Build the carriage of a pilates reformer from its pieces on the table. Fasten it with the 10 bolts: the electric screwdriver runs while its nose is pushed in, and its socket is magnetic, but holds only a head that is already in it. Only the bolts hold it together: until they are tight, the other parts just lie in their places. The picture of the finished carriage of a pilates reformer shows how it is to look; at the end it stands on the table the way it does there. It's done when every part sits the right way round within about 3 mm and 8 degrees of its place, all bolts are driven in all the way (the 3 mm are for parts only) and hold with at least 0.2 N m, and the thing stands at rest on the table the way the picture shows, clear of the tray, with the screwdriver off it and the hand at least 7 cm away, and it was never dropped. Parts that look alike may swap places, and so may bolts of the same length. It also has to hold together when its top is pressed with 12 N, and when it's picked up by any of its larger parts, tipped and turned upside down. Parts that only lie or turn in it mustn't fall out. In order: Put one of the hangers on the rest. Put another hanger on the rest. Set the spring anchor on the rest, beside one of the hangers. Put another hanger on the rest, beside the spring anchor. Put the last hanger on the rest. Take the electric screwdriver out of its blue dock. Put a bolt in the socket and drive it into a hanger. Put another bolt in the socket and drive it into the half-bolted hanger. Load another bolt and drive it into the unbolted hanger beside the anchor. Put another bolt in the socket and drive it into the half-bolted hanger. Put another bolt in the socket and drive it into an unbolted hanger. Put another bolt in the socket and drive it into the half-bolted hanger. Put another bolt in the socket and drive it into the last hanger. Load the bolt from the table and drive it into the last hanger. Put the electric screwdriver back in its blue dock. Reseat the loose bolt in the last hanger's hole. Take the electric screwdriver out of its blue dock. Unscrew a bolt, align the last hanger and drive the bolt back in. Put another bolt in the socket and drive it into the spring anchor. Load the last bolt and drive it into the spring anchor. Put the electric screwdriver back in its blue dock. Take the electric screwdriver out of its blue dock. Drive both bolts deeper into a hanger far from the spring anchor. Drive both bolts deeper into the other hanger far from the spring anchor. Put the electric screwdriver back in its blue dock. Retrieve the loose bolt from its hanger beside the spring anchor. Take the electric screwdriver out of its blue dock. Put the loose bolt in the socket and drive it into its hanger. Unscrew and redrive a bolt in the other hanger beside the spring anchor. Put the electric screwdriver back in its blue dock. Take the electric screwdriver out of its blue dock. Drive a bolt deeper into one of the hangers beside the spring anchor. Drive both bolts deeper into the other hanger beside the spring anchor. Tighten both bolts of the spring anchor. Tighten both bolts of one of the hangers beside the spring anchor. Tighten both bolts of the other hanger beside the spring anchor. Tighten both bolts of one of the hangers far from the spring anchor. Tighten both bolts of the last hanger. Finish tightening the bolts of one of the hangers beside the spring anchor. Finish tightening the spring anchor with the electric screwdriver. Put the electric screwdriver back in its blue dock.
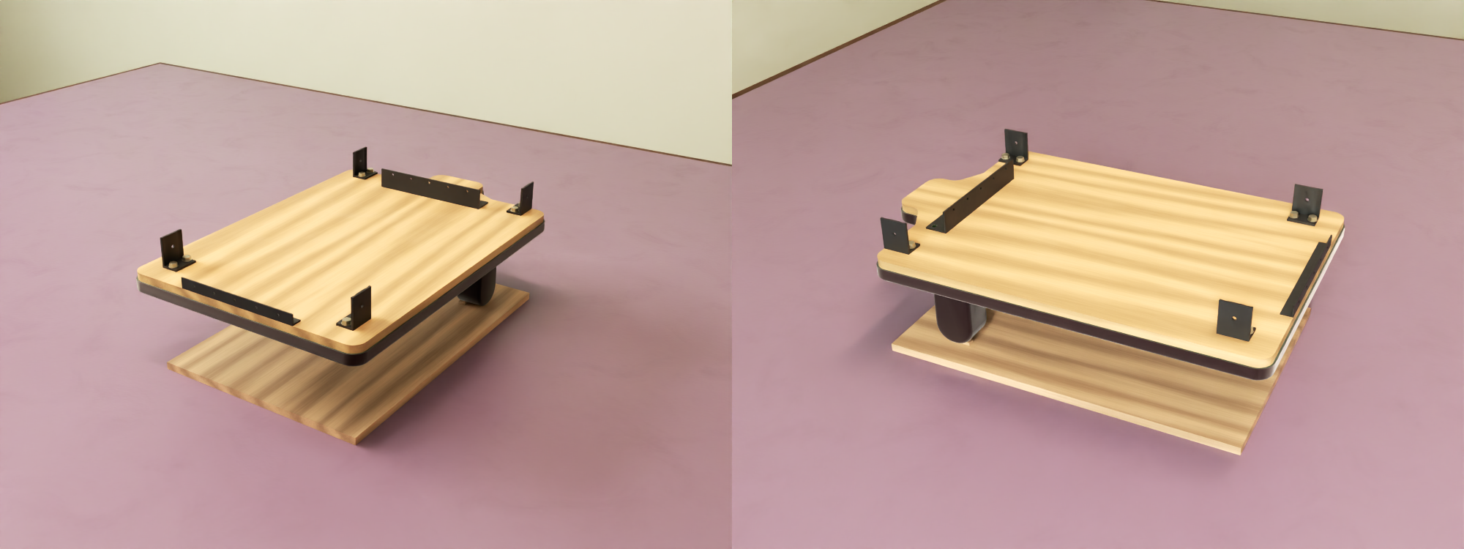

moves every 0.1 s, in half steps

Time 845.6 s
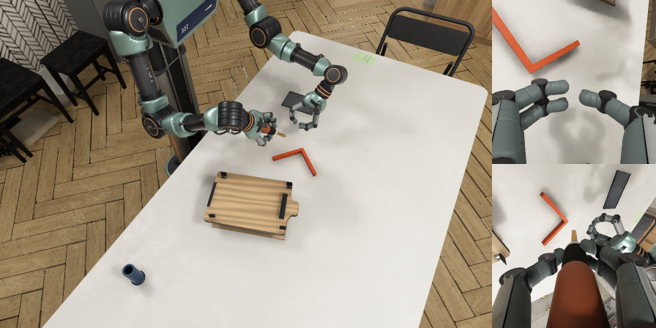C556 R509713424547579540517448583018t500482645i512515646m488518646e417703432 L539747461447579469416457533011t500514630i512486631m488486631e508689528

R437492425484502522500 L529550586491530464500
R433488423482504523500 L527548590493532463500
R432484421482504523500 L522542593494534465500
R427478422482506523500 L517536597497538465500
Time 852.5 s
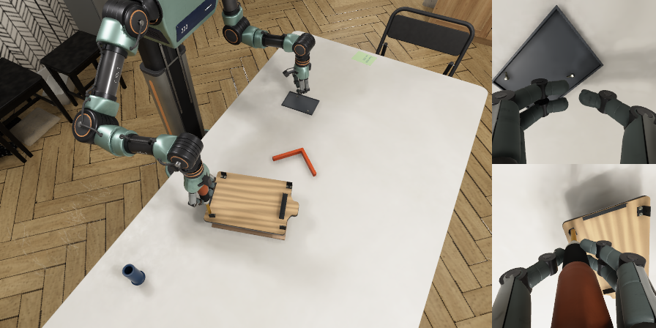C556 R458720369502600500545499589018t500482644i512515646m488518646e385674402 L547762525501600500469500595011t500514630i512486631m488486631e480711566

hold
hold
Rm500472486
Rt500530484
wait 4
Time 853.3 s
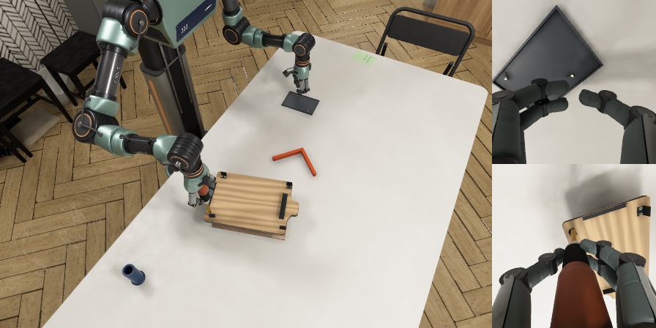C556 R458720369502600500545499589018t500482645i512515646m488518646e385674402 L547762525501600500469500595011t500514630i512486631m488486631e480711566

hold
hold
hold
hold
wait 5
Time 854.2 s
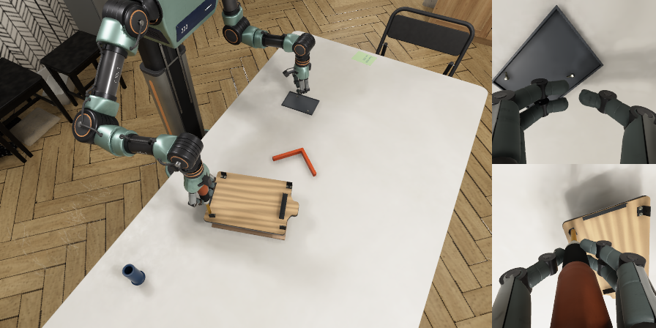C556 R458720369502600500545499589018t500482645i512515646m488518646e385674402 L547762525501600500469500595011t500514630i512486631m488486631e480711566

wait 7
R500498503
R500500500
R500500500
R498500501
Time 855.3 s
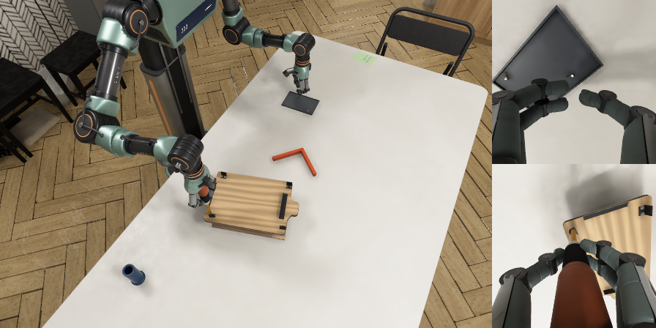C556 R458721368502600500545499589018t500482645i512515646m488518646e385675402 L547762525501600500469500595011t500514630i512486631m488486631e480711566

R498500504
hold
R501498504
hold
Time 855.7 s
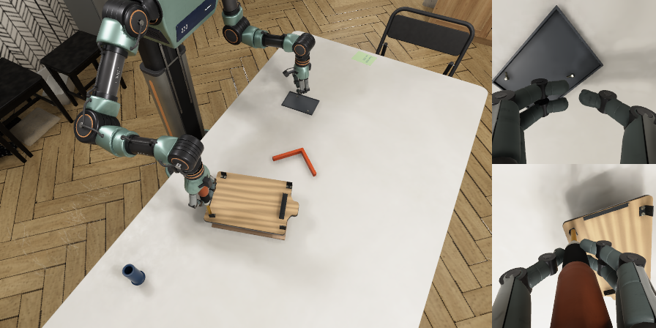C556 R458721369503600500545499589018t500482645i512515646m488518646e385675403 L547762525501600500469500595011t500514630i512486631m488486631e480711566

R498498504
R496496501
hold
hold
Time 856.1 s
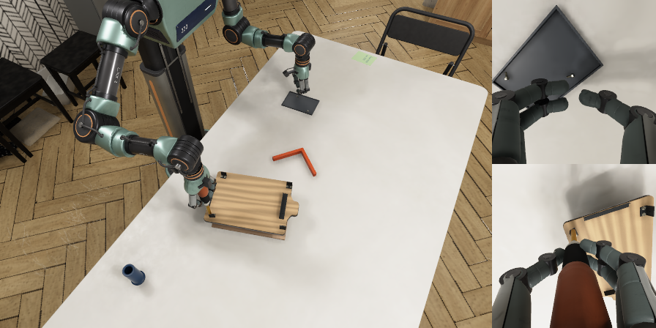C556 R457721368503600500545499589018t500482645i512515646m488518646e385675403 L547762525501600500469500595011t500514630i512486631m488486631e480711566

R500498503
hold
hold
hold
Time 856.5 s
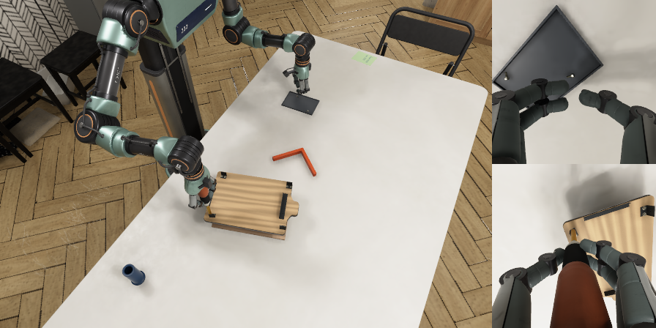C556 R457722368502600500545499589018t500482645i512515646m488518646e385675403 L547762525501600500469500595011t500514630i512486631m488486631e480711566

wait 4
R499496506
hold
R499496506
R499496506
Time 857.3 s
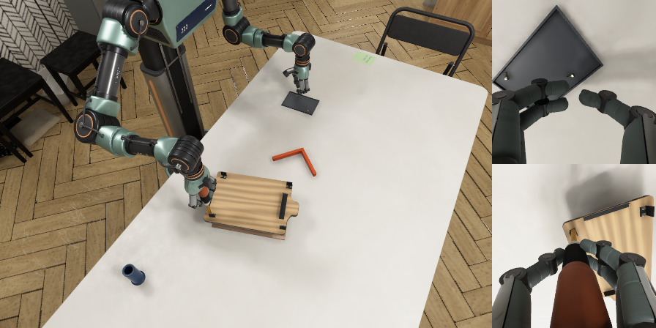C556 R458722369502600500545499589018t500482645i512515646m488518646e385675403 L547762525501600500469500595011t500514630i512486631m488486631e480711566

R500496507
R499498506
hold
hold
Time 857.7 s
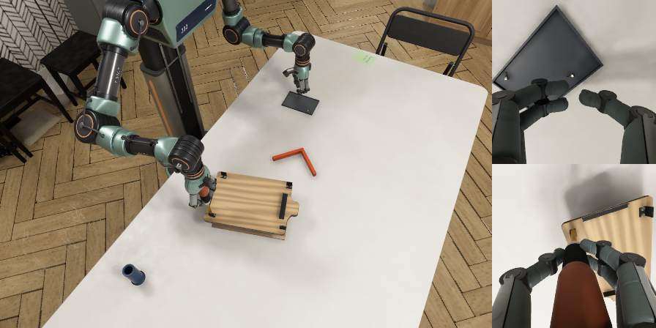C556 R458722369502600500545499589018t500482645i512515646m488518646e385676403 L547762525501600500469500595011t500514630i512486631m488486631e480711566

hold
hold
hold
hold
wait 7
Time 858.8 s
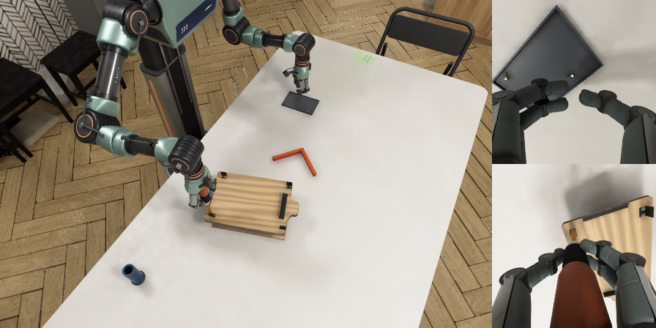C556 R458722369502600500545499589018t500482645i512515646m488518646e385676403 L547762525501600500469500595011t500514630i512486631m488486631e480711566

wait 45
R500498503
hold
R500498503
Rm500471486
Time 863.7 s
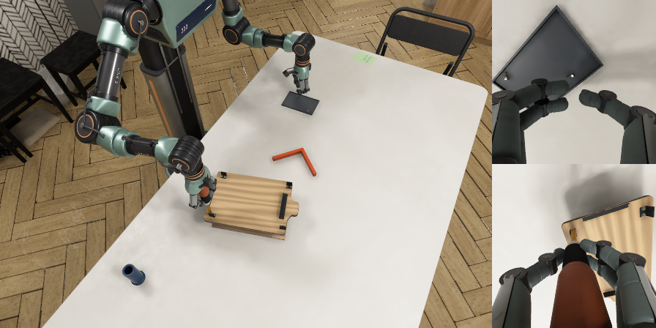C556 R458723369502600500545499589018t500482645i512515646m488518646e385676403 L547762525501600500469500595011t500514630i512486631m488486631e480711566

hold
hold
hold
hold
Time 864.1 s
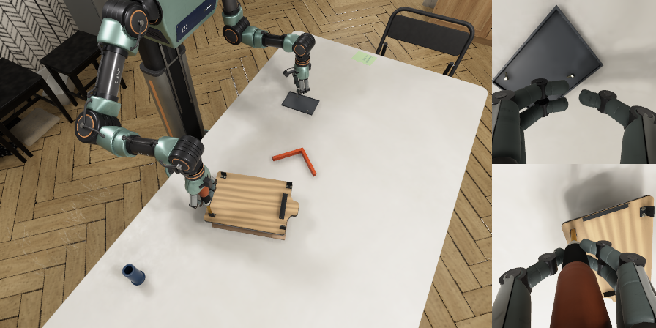C556 R458723369502600500545499589018t500482645i512515646m488518646e385676403 L547762525501600500469500595011t500514630i512486631m488486631e480711566

hold
hold
hold
hold
